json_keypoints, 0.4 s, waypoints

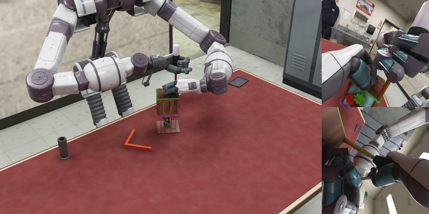R 602 91 329, 86 51 -6, -51 86 1, 0, tips 47 75 129, 30 49 83, 7 48 82. L 535 -17 225, -86 -30 -41, -18 94 -29, 0, tips 23 -53 133, 28 -64 135, 9 -55 84. Base. Camera 1909 -1137 1180, -67 53 -51, 63 78 -2
{"right": {"points": [498.6, 30.1, 335.9, 606.8, 82.4, 329.0, 596.7, 99.6, 329.1], "thumb": [47.4, 75.3, 128.6], "index": [29.5, 48.8, 83.3], "middle": [7.5, 48.0, 82.4]}, "left": {"points": [638.0, 18.6, 274.2, 532.8, -7.9, 221.8, 536.5, -26.7, 227.7], "thumb": [23.2, -52.5, 132.7], "index": [27.8, -64.4, 135.3], "middle": [8.8, -54.6, 83.9]}, "base": [0.0, 0.0, 0.000]}

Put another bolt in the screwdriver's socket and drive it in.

{"right": {"points": [498.6, 30.1, 330.4, 607.0, 82.3, 326.4, 596.8, 99.6, 326.5], "thumb": [46.1, 79.2, 126.5], "index": [30.7, 54.8, 72.3], "middle": [7.7, 55.9, 72.4]}, "left": {"points": [640.0, 19.1, 272.2, 534.8, -7.3, 219.8, 538.5, -26.1, 225.7], "thumb": [25.2, -59.5, 128.7], "index": [28.8, -57.4, 131.3], "middle": [8.8, -54.6, 83.7]}, "base": [0.0, -0.2, 0.000]}
